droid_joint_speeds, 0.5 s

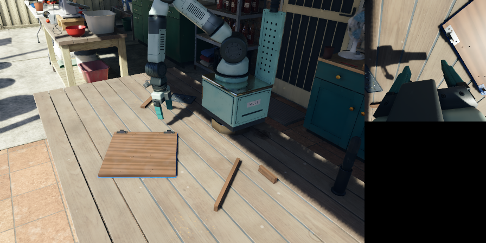R joints 40 47 18 131 -51 20 -99, 279 -165 71, -16 3 -99, 83 55 -12, 80. Camera 830 963 729, -43 -75 -49, -87 50 0

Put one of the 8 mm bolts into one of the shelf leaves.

[-0.06, -0.05, -0.59, 0.04, 0.16, -0.27, 0.68, 0.15]
